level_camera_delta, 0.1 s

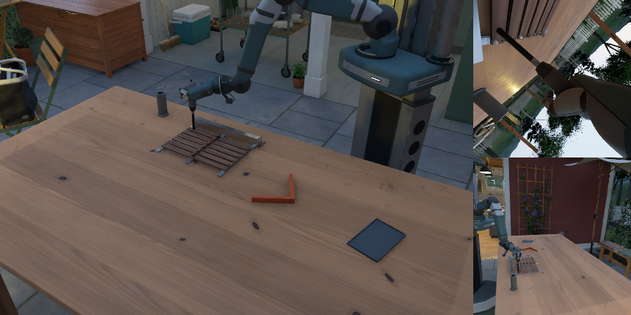R -222 713 1545, -77 8 63, -63 8 -77, 0, tips 35 64 103, 20 37 68, 5 36 69. Base. Camera 880, -1 55 83, 100 1 0

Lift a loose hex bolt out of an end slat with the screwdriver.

R499502499500500500500t500502499i500508490m501508488 B500500500
